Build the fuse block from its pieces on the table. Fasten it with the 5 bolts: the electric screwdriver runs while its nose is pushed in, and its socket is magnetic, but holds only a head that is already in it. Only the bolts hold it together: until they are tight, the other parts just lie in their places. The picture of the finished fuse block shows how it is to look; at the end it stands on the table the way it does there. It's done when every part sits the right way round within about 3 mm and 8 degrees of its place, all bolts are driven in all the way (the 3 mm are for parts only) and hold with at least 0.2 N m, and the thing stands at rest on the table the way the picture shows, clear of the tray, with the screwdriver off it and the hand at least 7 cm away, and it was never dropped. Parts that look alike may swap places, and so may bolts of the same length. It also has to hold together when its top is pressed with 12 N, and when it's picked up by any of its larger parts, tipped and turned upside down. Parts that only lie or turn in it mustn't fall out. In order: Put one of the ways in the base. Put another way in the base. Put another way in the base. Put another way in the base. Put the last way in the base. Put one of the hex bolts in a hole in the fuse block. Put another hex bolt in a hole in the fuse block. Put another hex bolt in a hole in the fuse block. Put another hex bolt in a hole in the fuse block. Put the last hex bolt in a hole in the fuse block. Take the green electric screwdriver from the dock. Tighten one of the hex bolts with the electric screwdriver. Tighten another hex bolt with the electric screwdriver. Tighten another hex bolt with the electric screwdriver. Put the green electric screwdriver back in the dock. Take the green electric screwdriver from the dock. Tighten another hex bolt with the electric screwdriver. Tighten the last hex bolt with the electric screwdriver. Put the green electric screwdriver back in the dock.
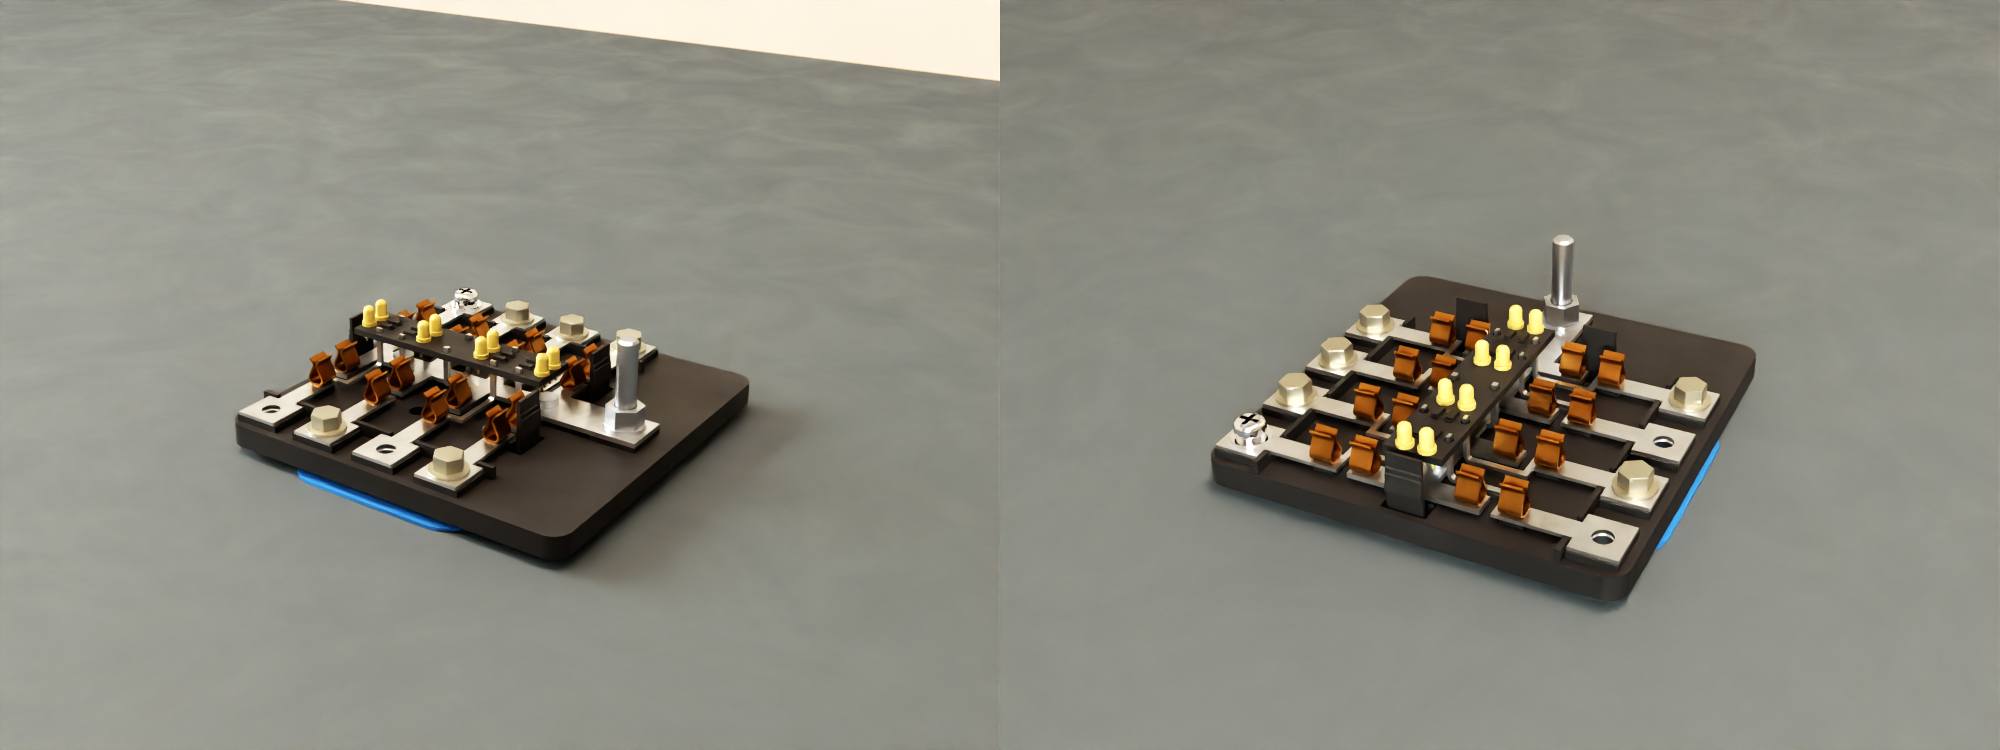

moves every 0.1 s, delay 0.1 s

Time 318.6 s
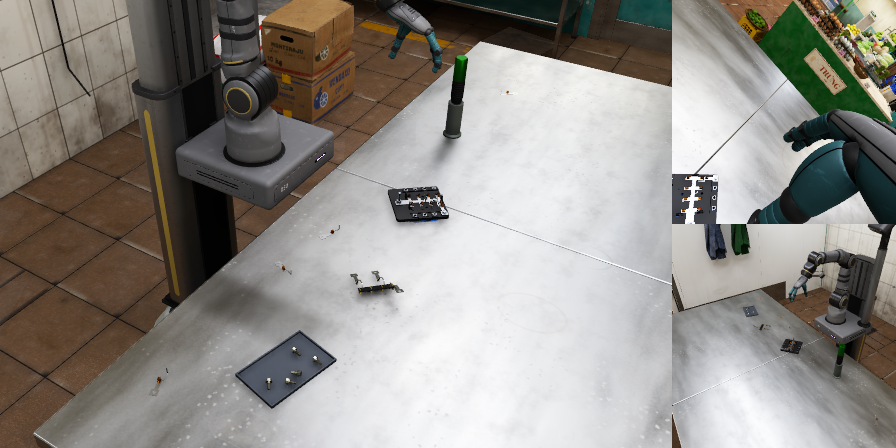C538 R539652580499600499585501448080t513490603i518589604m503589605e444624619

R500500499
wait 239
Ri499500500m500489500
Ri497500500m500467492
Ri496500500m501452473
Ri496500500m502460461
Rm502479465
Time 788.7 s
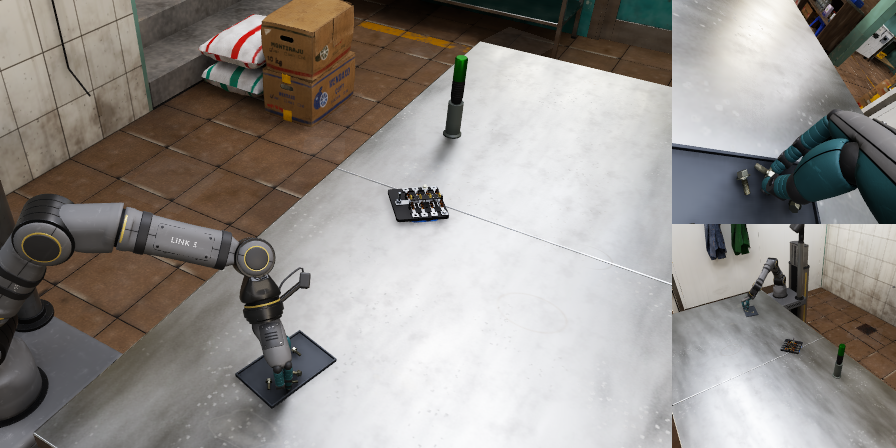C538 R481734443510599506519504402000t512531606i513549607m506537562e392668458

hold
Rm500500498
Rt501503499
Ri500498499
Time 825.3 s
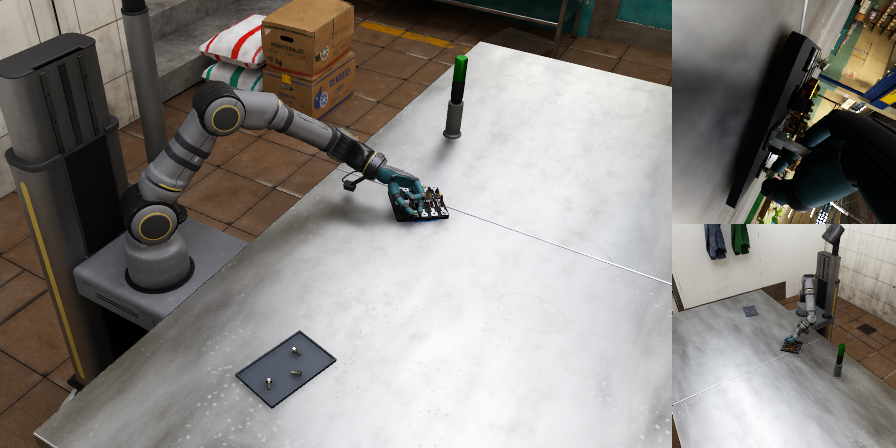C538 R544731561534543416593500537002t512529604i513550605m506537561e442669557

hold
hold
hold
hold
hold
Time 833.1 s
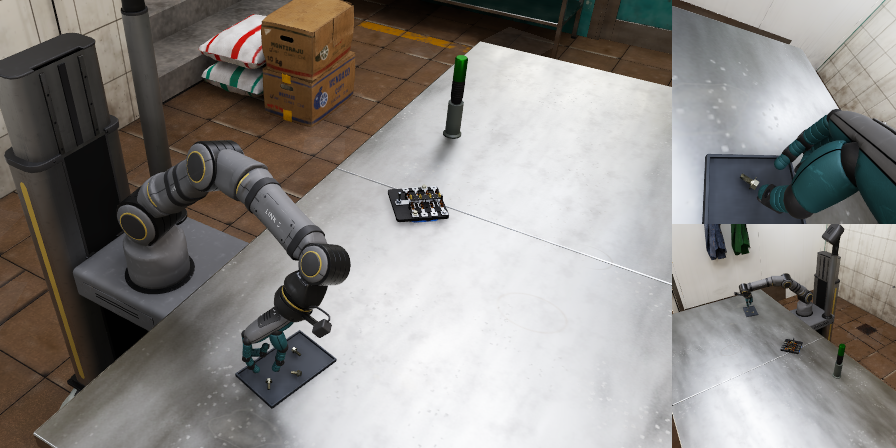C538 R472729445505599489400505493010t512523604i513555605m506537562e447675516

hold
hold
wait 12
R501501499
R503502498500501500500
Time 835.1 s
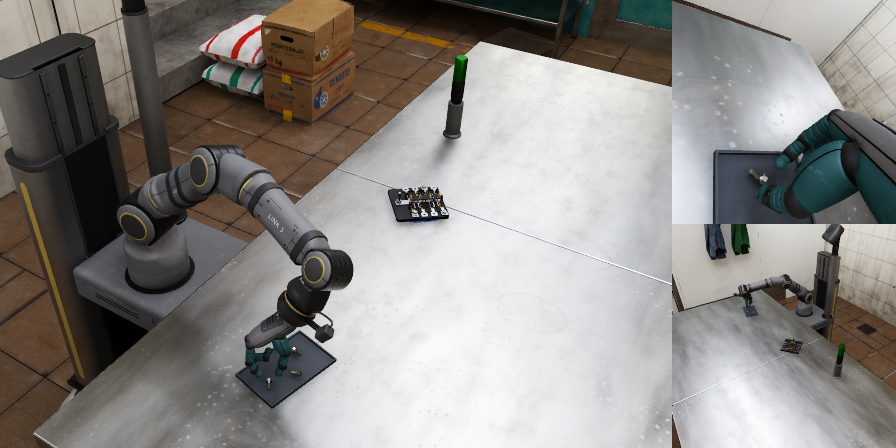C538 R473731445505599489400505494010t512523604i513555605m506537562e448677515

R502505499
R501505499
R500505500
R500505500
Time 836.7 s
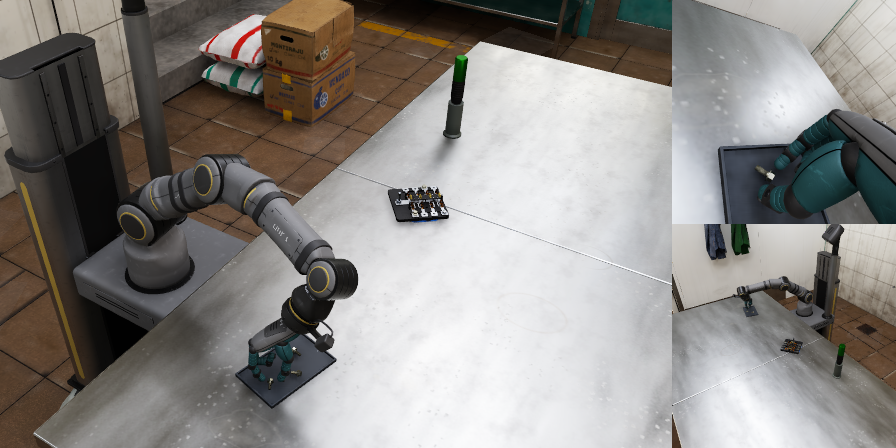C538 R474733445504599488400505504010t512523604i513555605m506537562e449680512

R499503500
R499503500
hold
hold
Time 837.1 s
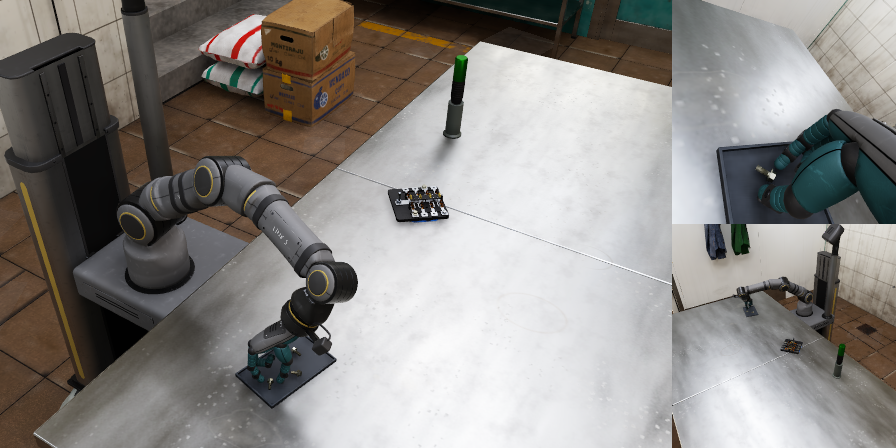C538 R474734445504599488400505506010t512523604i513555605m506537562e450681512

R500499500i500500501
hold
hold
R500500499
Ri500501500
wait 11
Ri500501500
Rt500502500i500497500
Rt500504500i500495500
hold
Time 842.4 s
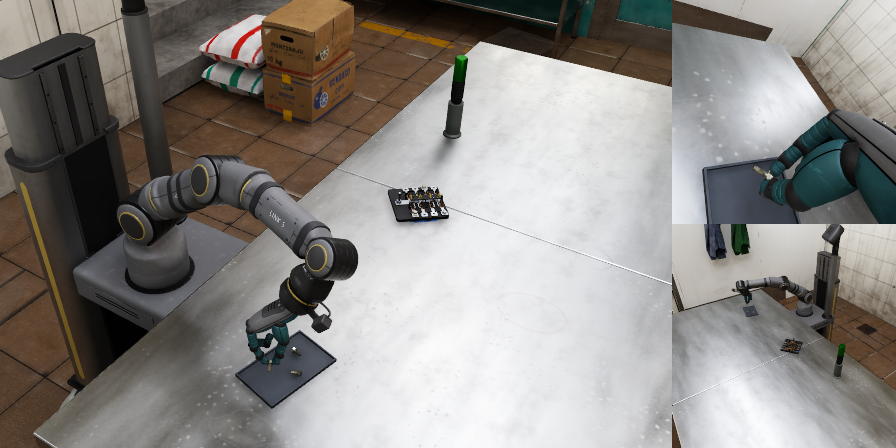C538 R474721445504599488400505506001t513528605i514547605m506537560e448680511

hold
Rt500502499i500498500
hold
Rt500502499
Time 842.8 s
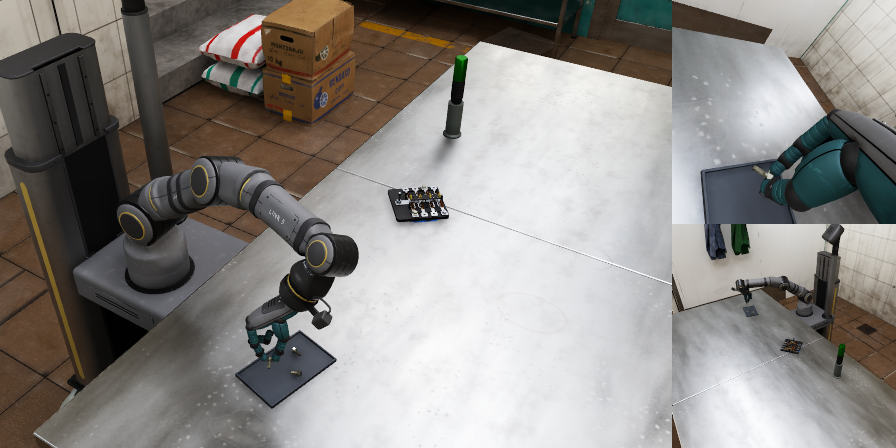C538 R474720445504599488400505506001t513529604i513547606m506537560e448680511

hold
hold
hold
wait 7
B500503500
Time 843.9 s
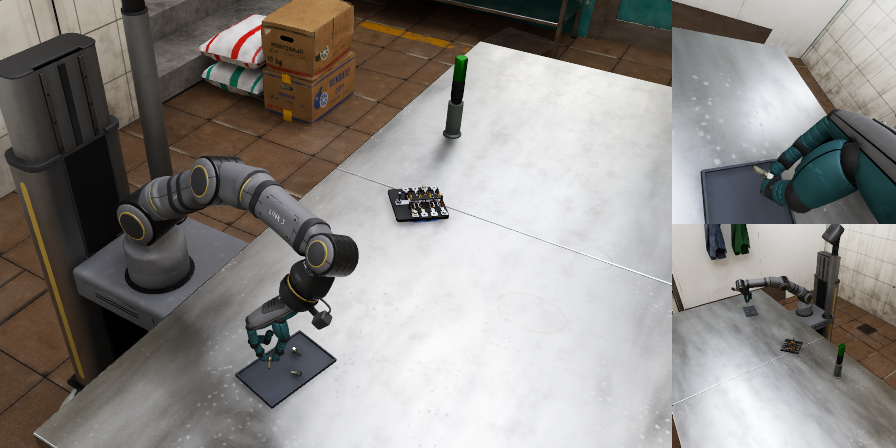C538 R474720445504599488400505506001t513529604i513547606m506537560e448680511

B500509500
B500518500
B500526500
B500535500
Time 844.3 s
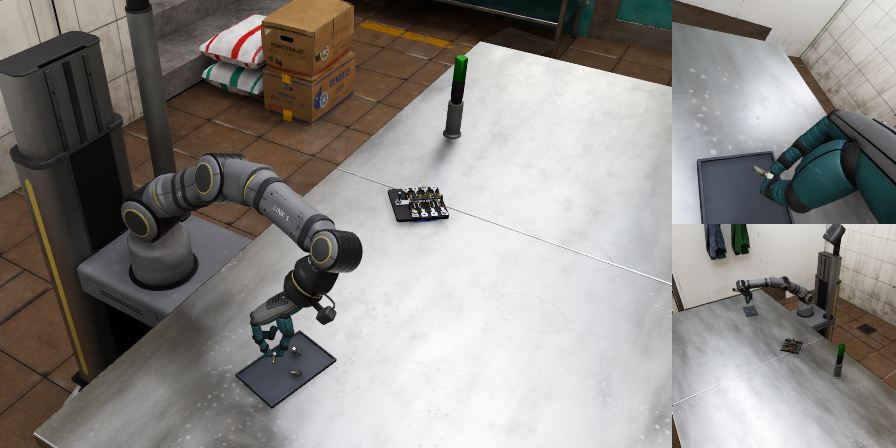C538 R476720448504599488400505506001t513529604i513547606m506537560e450680514

B500542500
B500549500
B500556500
B499562500
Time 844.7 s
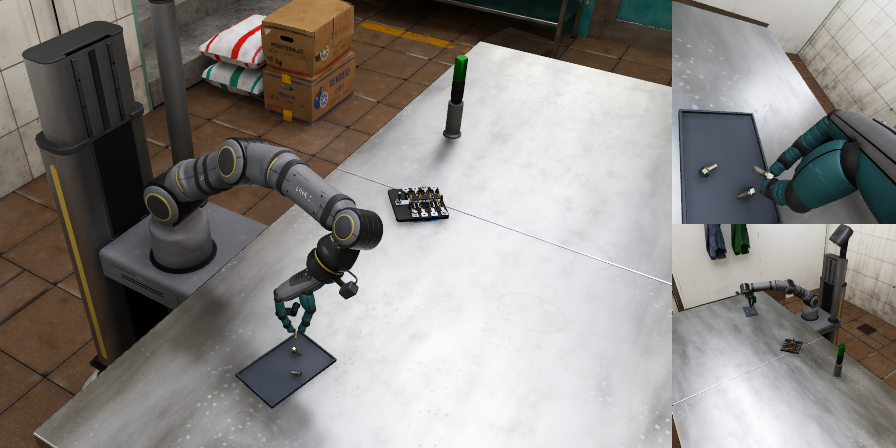C538 R485720463504599488400505506001t513529604i513547606m506537560e458680527

B499567500
B500570500
B500574500
B500576500
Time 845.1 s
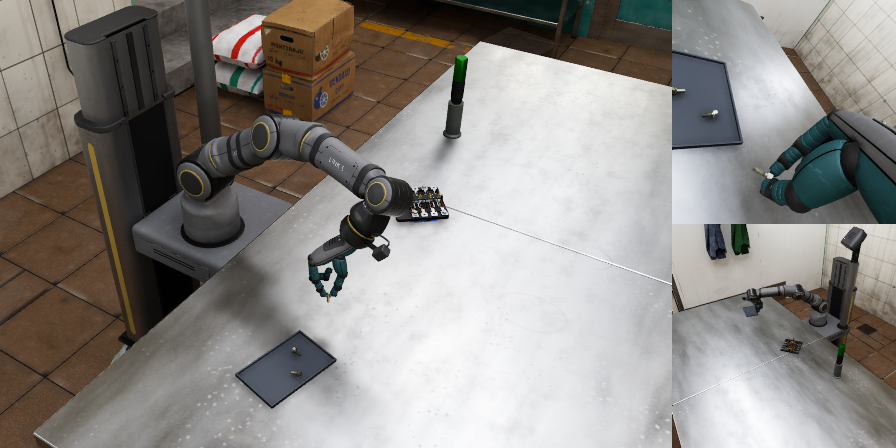C538 R499720486504599488400505506001t513529604i513547606m506537560e472680550

B499578500
B500578500
B500578500
B500576500
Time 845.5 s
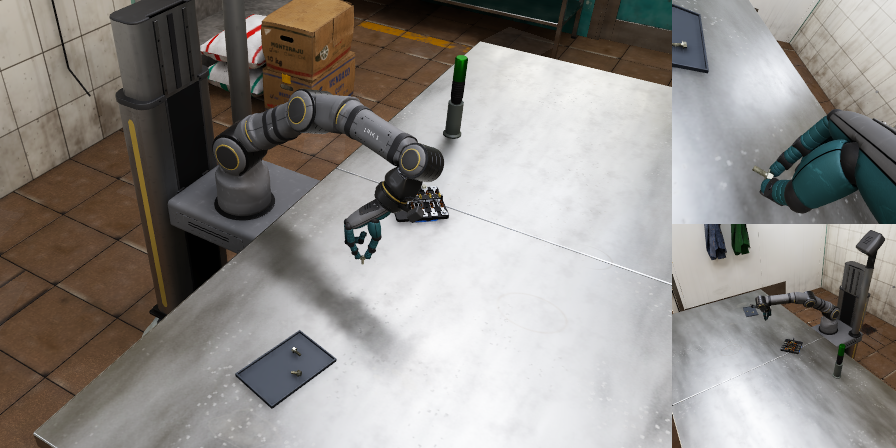C538 R515720513504599488400505506001t513529604i513547606m506537560e487680576

B499573500
B500570500
B500566500
B500561500
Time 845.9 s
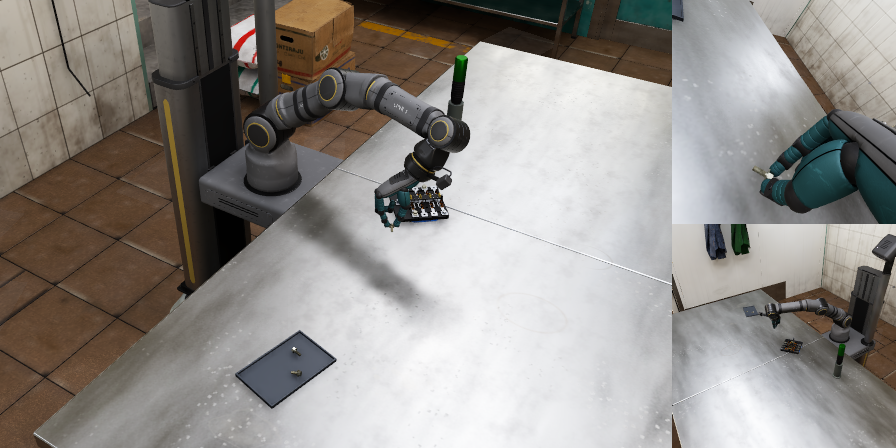C538 R530720538504599488400505506001t513529604i513547606m506537560e503680601

B499554500
Rt501502500 B500548500
B500541500
B500533500
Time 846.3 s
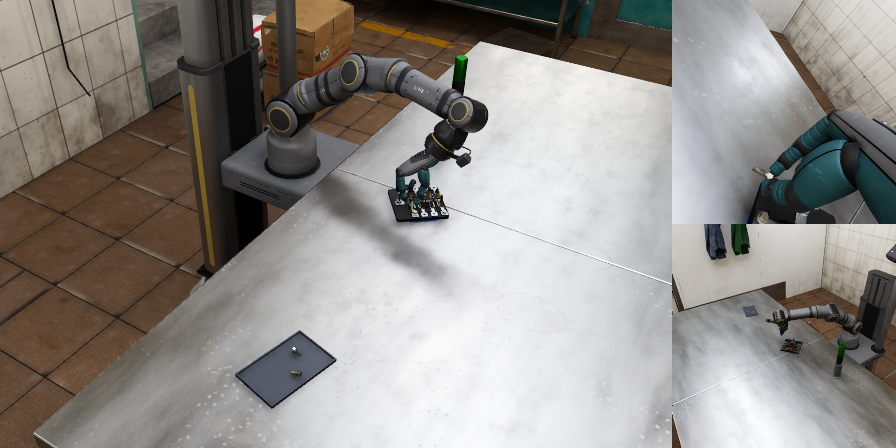C538 R542720558504599488400505506001t513529604i513547606m506537560e516680624

B500525501
B500517501
Rt500502499
hold
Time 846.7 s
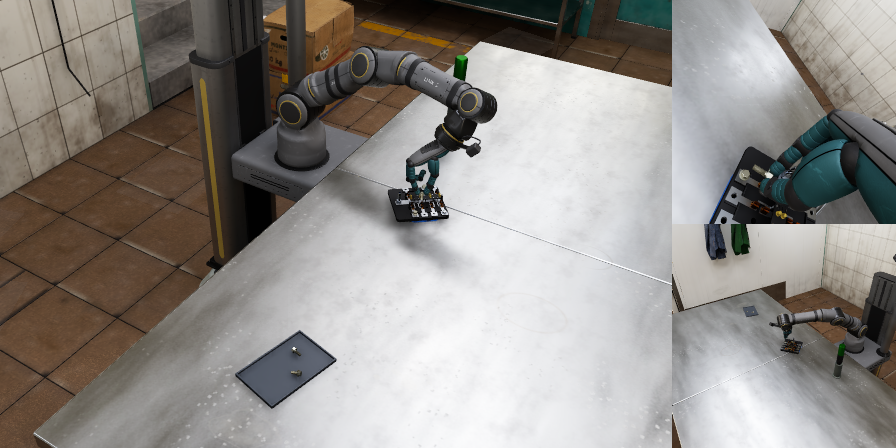C538 R546720565504599488400505506001t513529604i513547606m506537560e520680630

R499500499501500500500
hold
Ri500497499
hold
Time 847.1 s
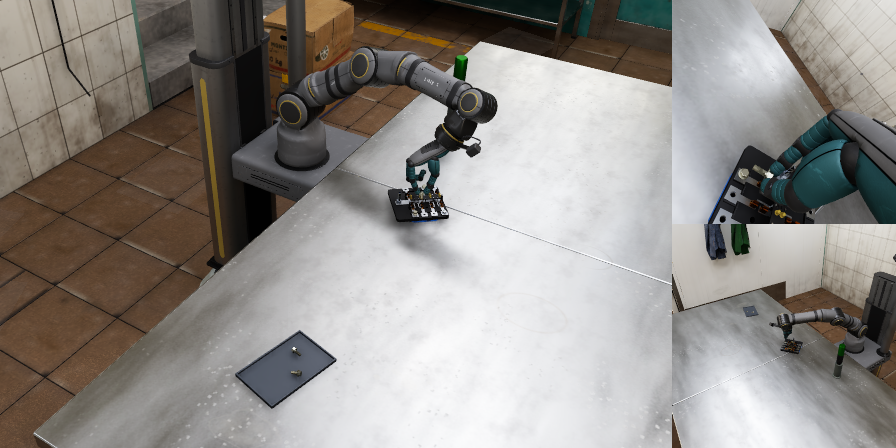C538 R546720564504599489400504506001t513529604i513547606m506537560e520680630

hold
hold
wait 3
Rt499502500
hold
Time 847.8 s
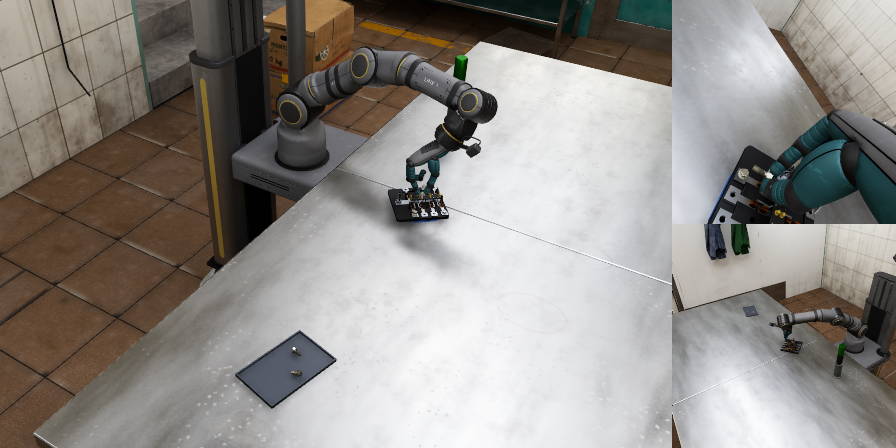C538 R546720564504599489400504506001t513529604i514546606m506537560e520680630

hold
hold
hold
Rt501502499
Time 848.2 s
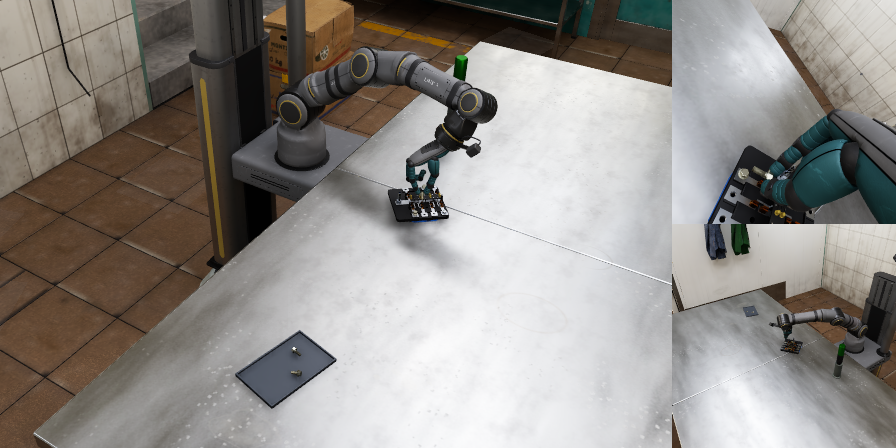C538 R546720564504599489400504506001t512528605i514546606m506537560e520680630

hold
hold
hold
hold
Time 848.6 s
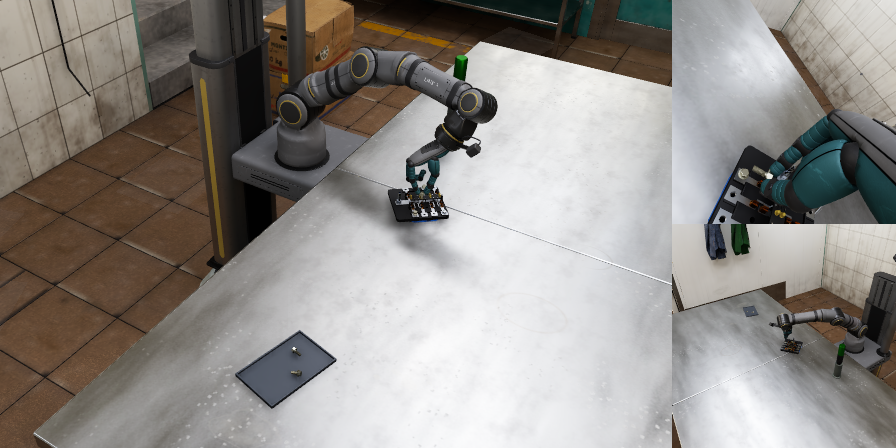C538 R546720564504599489400504506001t513528604i514546606m506537560e520680630

hold
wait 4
R500498499502497502500
R501496499503493504500
R501496498506488506500
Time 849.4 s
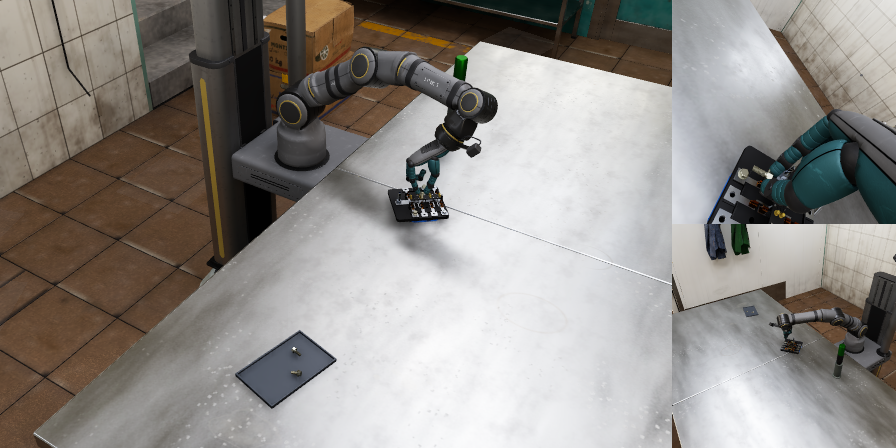C538 R546720564502600490400503503001t513528604i514546606m506537560e520681630

R502498497508484508500
R502500497509481509500
R502500497509480510500
R502500497509480510500
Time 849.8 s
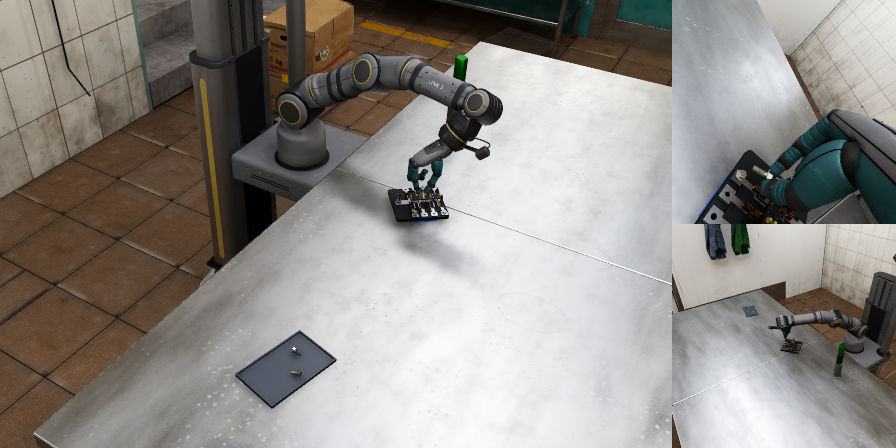C538 R546719564494600499402494484001t513528604i514546606m506537560e522684629

R503500497510481510500
R503500497510481510500
R502500497510481511500
R502500497510481511500t500502500
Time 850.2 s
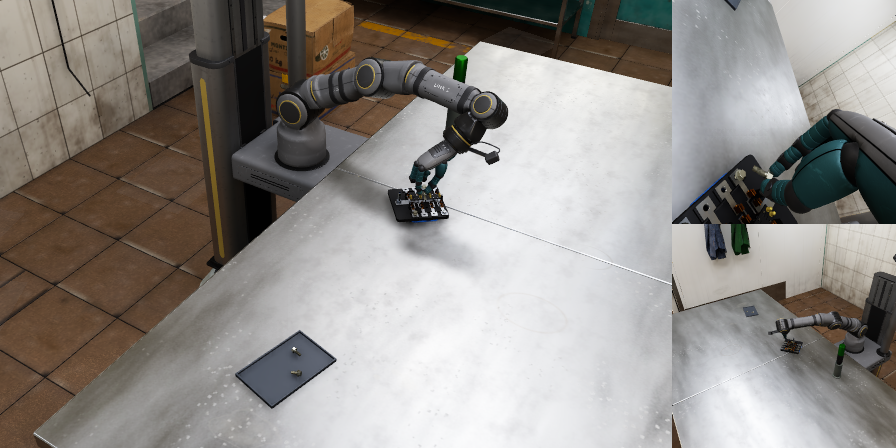C538 R546719563482598507409486462001t513528604i514546606m506537560e524686628

R502500497511482511500
R503501497511482511500
R503500497511483512500
R503501497511483512500
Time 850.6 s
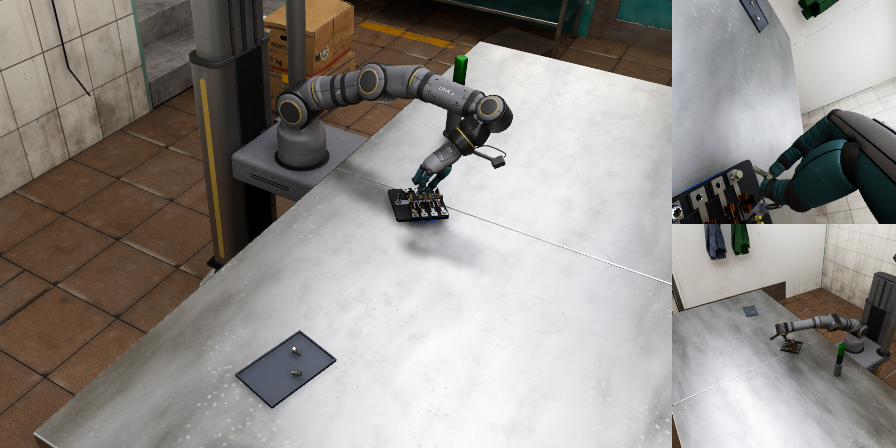C538 R547719562467593514421480442001t513528605i514546606m506537560e525689627

R503501497512483512500
R502501497512483512500
R502501497512484512500
R503501497512484513500
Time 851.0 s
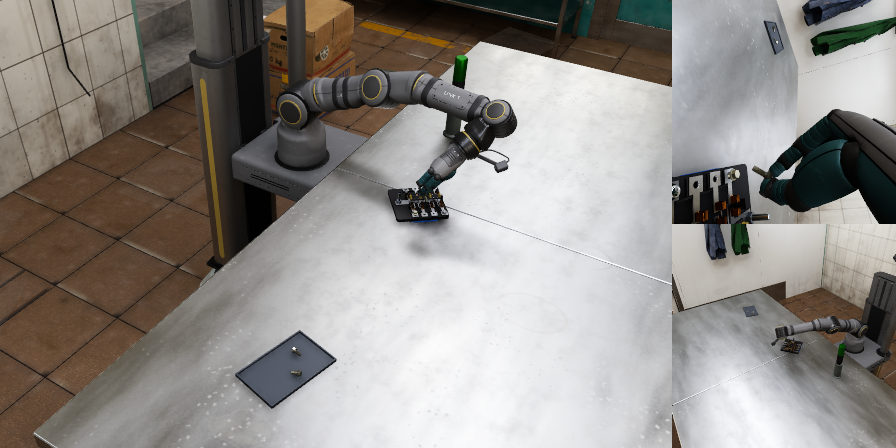C538 R547719561451586518436479426001t513528605i514546606m506537560e527693627

R503501498512485513500
R503501498513485514500
R503501498513485514500
R503501498513485514500
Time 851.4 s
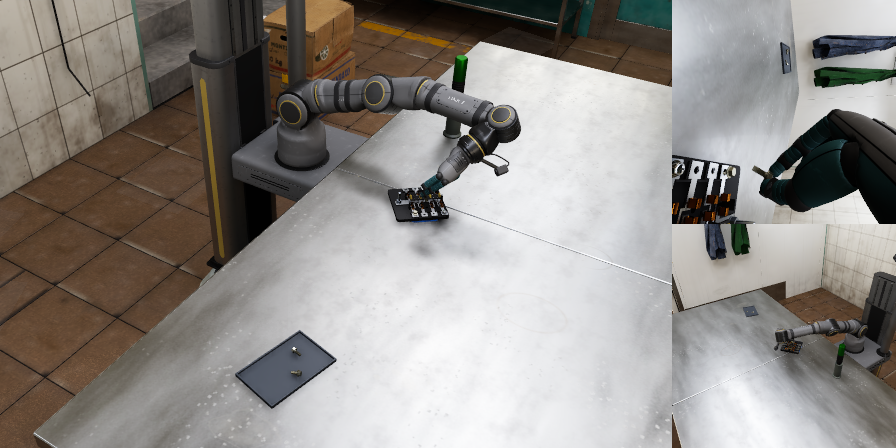C538 R548719561438576519451481415001t513528605i514546606m506537560e528696626

R502501498513486514500
R502501498513486514500
R502502498513487515500
R503502498513487515500
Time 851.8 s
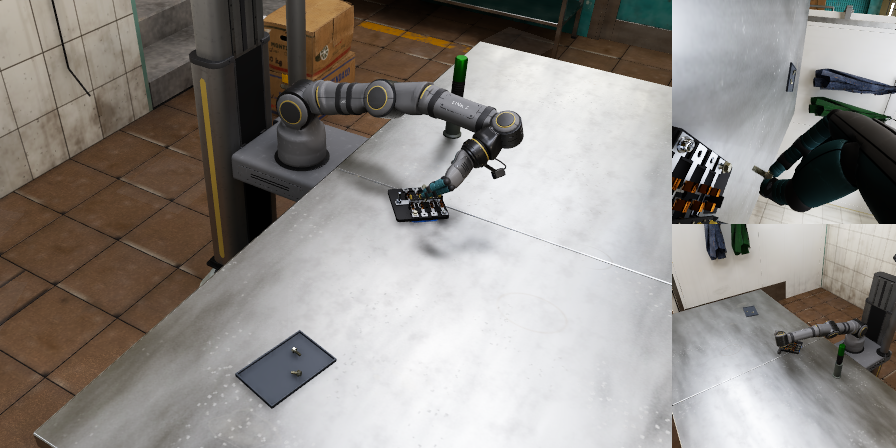C538 R548719560423562518468488406001t513528605i514546606m506537560e529699626

R503503498512488514500
R502506498511490512500
R501508499508492509500
R500510499505495505500
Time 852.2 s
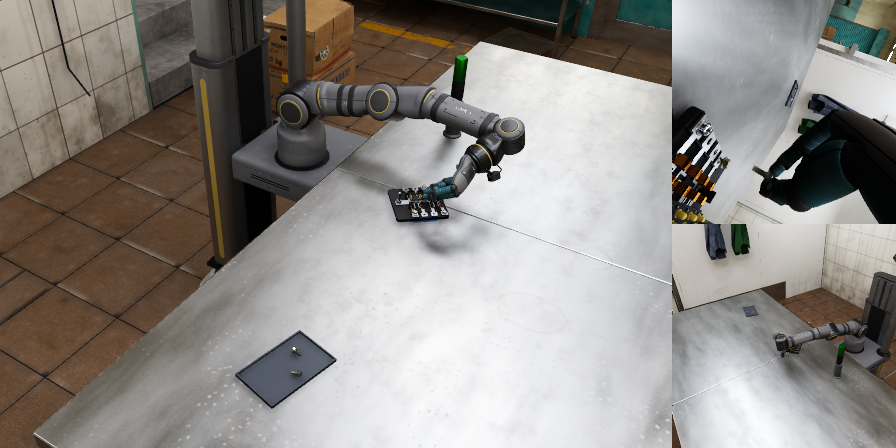C538 R549721559412545514483498401001t513528605i514546606m506537560e531701627

R500510500
R500508500501499501500
hold
hold
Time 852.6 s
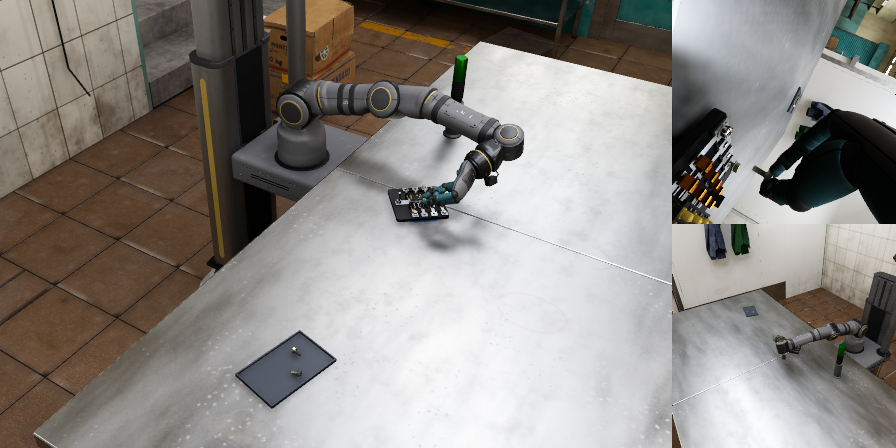C538 R549723559411543513486500401001t513528605i514546606m506537560e531700628

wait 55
R500501500
R501504501
R501508501
R501510502
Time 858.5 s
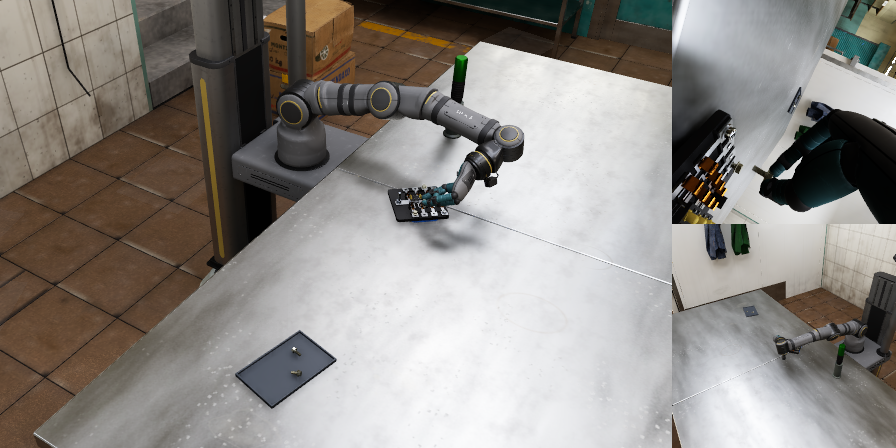C538 R549724559411543513486500401001t513528605i514546606m506537560e531701628

R501510501
R501509501
R500507500
hold
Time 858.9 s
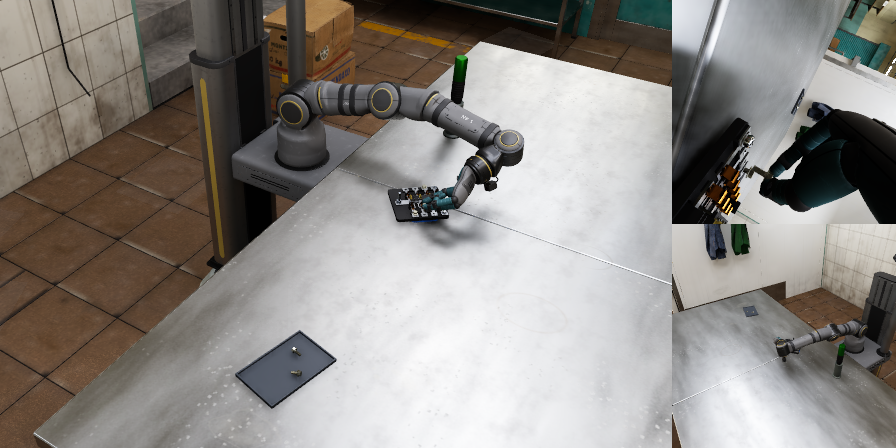C538 R549727560410543513485500401001t513528605i514546606m506537560e532701629

hold
hold
R500500500
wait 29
R500499499
hold
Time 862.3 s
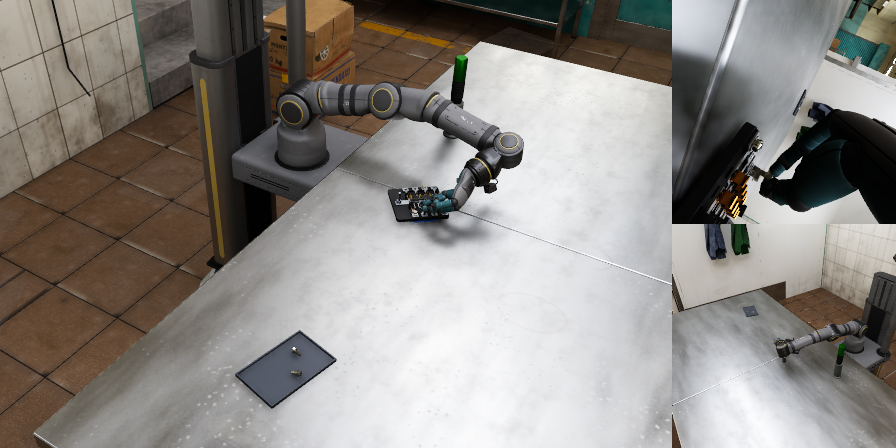C538 R549728560411543513486500401001t513528605i514546606m506537560e532701629

hold
R499500499
hold
hold
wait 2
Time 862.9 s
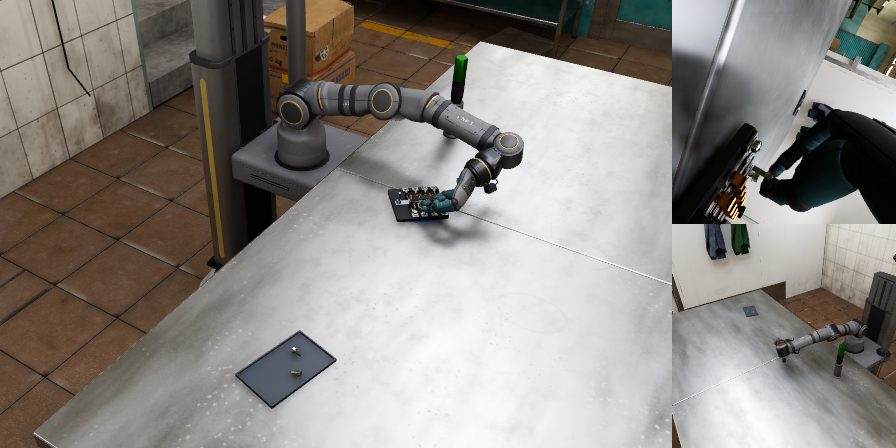C538 R549728560411543513486500401001t513528605i514546606m506537560e532702629

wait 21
R500503500
R500506500
R500508501
hold
R500503501
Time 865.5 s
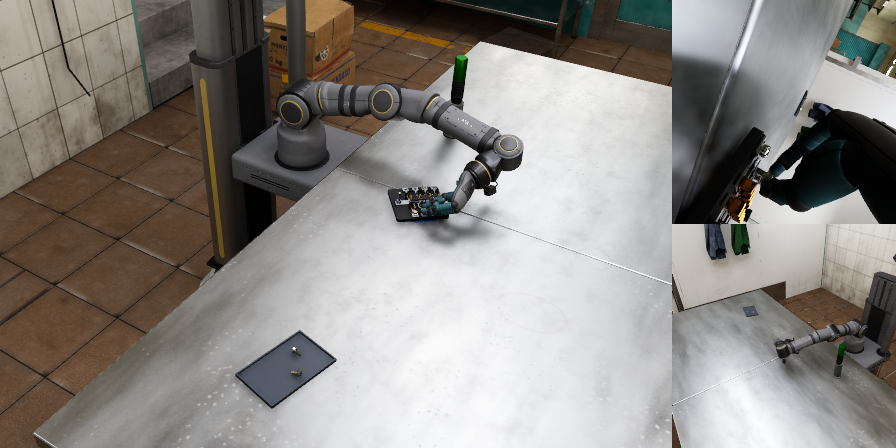C538 R549730560410543513486500401001t513528605i514546606m506537560e532702629

R501502500
hold
R500501500
hold
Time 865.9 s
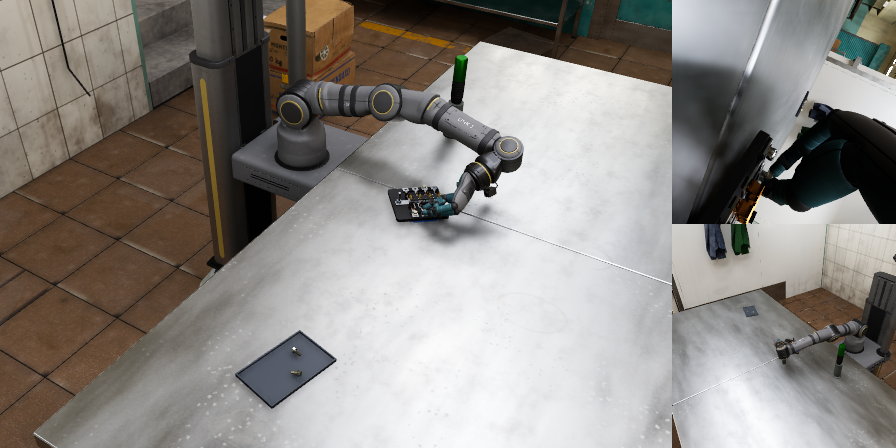C538 R550731560410543513486500401001t513528605i514546606m506537560e532702629

hold
hold
hold
hold
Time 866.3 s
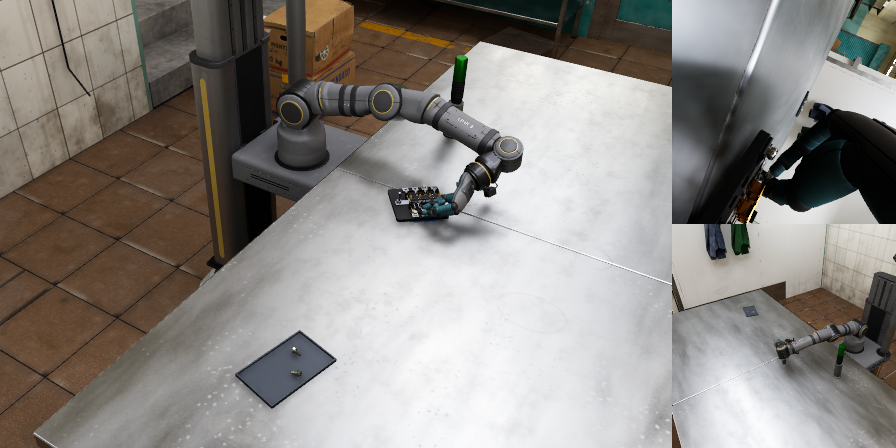C538 R550731560411543513486500401001t513528605i514546606m506537560e532702629

hold
Ri500498500
Rt500501500i500499500
Rt500499500i500501500
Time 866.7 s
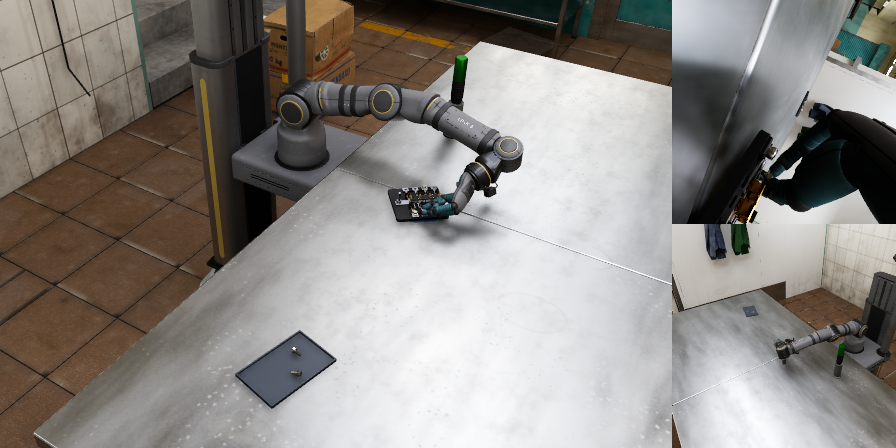C538 R550731560411543513486500401001t513528605i513547606m506537560e532702629

hold
Rt500498500i500502500
hold
hold
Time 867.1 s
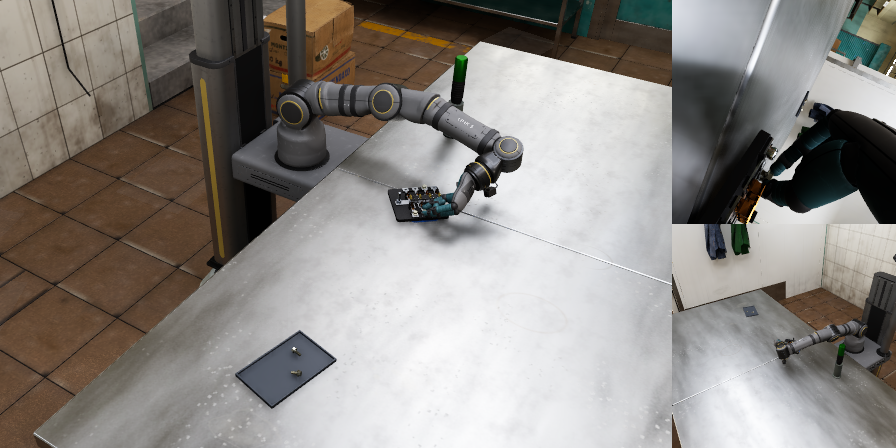C538 R550731560411543513486500401003t513527605i513548606m506537560e532702629

Rt500501500i500502500m500500501
Rt500502500
Rm500500502
hold
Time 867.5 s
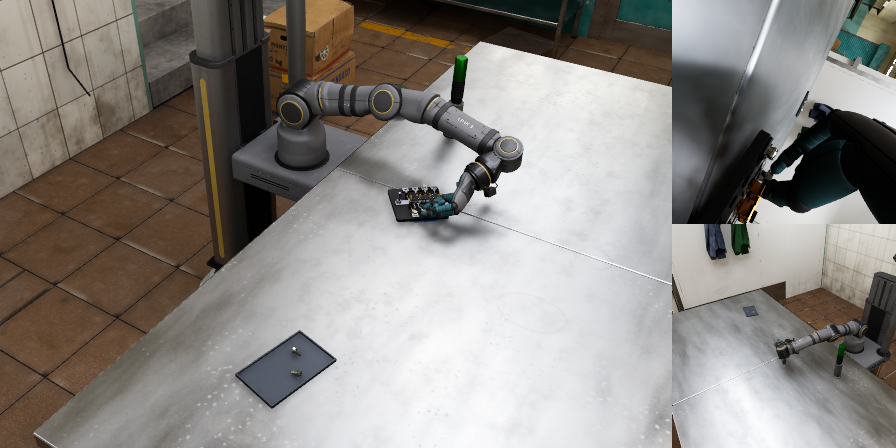C538 R550731560411543513486500401003t513528605i513550606m506537561e532702629

hold
hold
hold
hold
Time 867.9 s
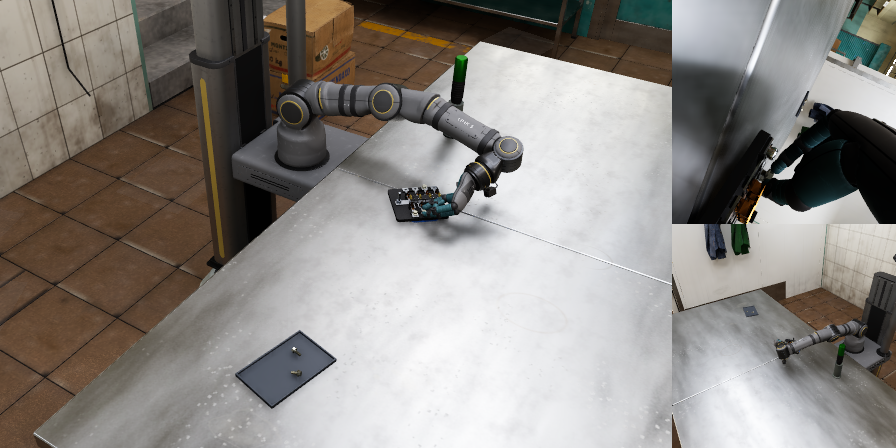C538 R550731560411543513486500401003t513528605i513550606m506537562e532702629

hold
hold
hold
hold
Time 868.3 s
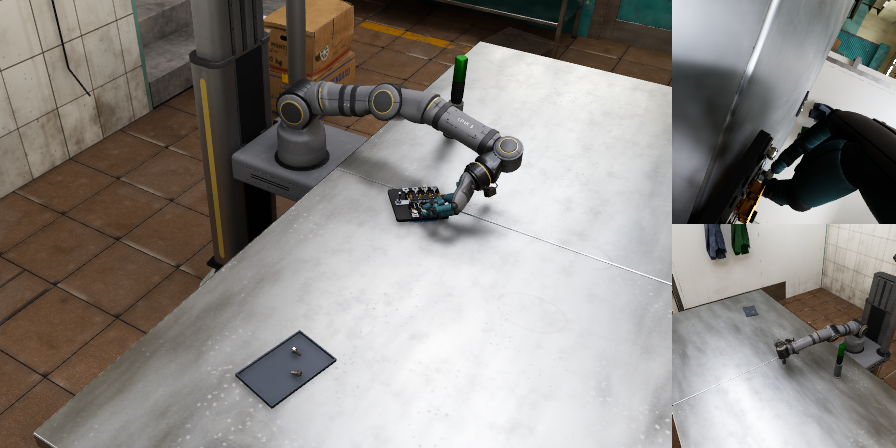C538 R550731560411543513486500401003t513528605i513550606m506537562e532702629

hold
hold
hold
hold
